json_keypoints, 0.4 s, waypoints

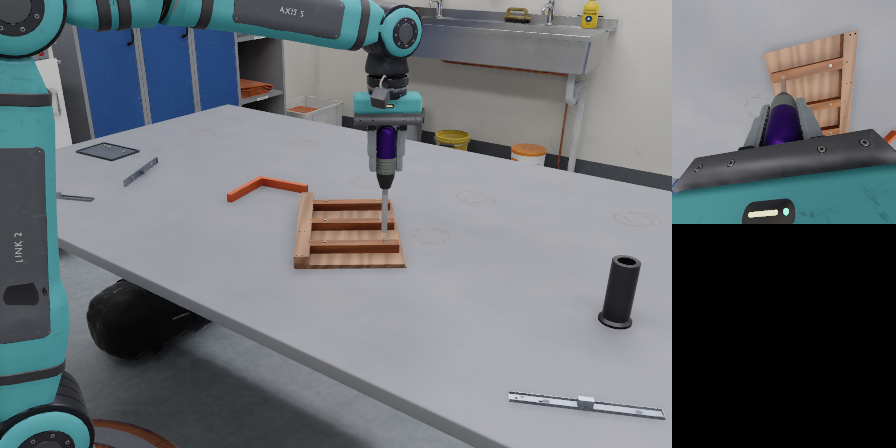R 681 -19 172, 0 -1 -100, -85 53 0, 35. Base. Camera 40 -858 526, 49 77 -41, 84 -54 -1
{"arm": {"points": [681.1, -17.9, 292.3, 703.9, -33.0, 172.4, 657.5, -4.1, 172.3]}, "base": [0.0, 0.0, 0.000]}

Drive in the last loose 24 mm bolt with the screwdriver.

{"arm": {"points": [677.8, -22.9, 290.3, 696.4, -35.4, 170.4, 658.5, -11.8, 170.3]}, "base": [-0.2, -0.1, 0.000]}
